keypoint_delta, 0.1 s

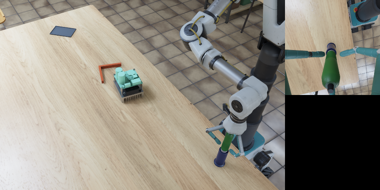R 355 1030 697, 1 100 3, 98 0 -21, 48, tips 0 -30 168, 26 15 167, -26 15 168. Base. Camera 1141, 1 72 69, 100 -1 0

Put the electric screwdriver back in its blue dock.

R500447499499500501499500501t500500500i500500500m500500500 B500500500
